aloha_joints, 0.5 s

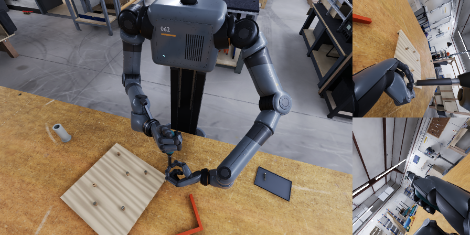R joints 2 12 -29 119 88 -25 24, 479 102 1102, -14 96 23, 98 11 16, 0, tips 69 94 79, 24 41 82, 6 37 77, -12 31 68. L joints 27 44 -47 80 140 -52 14, 487 42 874, -47 -88 10, -76 45 47, 0, tips 16 -39 107, 24 -52 109, 6 -44 69, -13 -41 62. Torso joints 706. Base. Camera 780 136 1542, -63 -15 -76, -25 97 2
[0.466, 0.776, -0.819, 1.402, 2.444, -0.910, 0.252, 0.00, 0.016, -0.039, 0.107, 0.024, -0.052, 0.109, 0.006, -0.044, 0.069, -0.013, -0.041, 0.062, 0.040, 0.216, -0.498, 2.079, 1.541, -0.439, 0.418, 0.00, 0.069, 0.094, 0.079, 0.024, 0.041, 0.082, 0.006, 0.037, 0.077, -0.012, 0.031, 0.068, 0.706, 0.000, 0.000, 0.000]

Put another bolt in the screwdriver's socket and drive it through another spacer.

[0.462, 0.780, -0.818, 1.408, 2.444, -0.909, 0.251, 0.00, 0.018, -0.042, 0.106, 0.024, -0.047, 0.105, 0.006, -0.044, 0.069, -0.013, -0.041, 0.062, 0.040, 0.217, -0.499, 2.080, 1.540, -0.440, 0.418, 0.00, 0.066, 0.095, 0.079, 0.024, 0.040, 0.077, 0.006, 0.038, 0.071, -0.012, 0.033, 0.063, 0.706, 0.000, 0.000, 0.000]
